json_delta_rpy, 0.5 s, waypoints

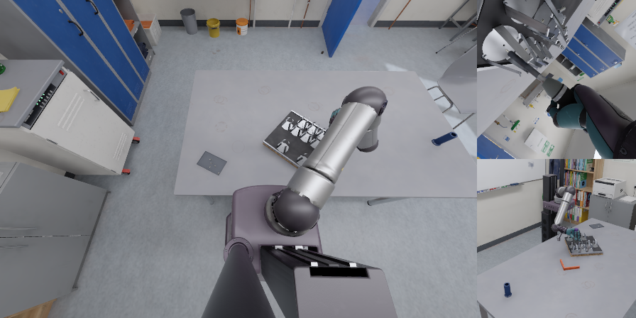R 594 -368 181, 96 -28 -8, 27 95 -13, 0, tips 35 64 103, 20 37 69, 6 35 68, -9 31 64, -22 30 62. Base. Camera 3 152 848, 41 1 -91, 1 -100 0

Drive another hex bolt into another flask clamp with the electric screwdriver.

{"arm": {"position": {"x": -0.2, "y": 3.1, "z": -4.8}, "rotation": {"roll": 0.5, "pitch": 1.1, "yaw": 0.0}, "thumb": {"thumb_x": -1.1, "thumb_y": 2.3, "thumb_z": -1.4}, "index": {"index_x": 1.1, "index_y": 7.1, "index_z": -12.8}, "middle": {"middle_x": -1.0, "middle_y": 9.1, "middle_z": -8.7}, "ring": {"ring_x": -2.0, "ring_y": 10.0, "ring_z": -9.0}, "little": {"little_x": 0.2, "little_y": 9.0, "little_z": -13.7}}, "base": {"forward": 0.0, "left": -0.1, "turn_left": 0.0}}
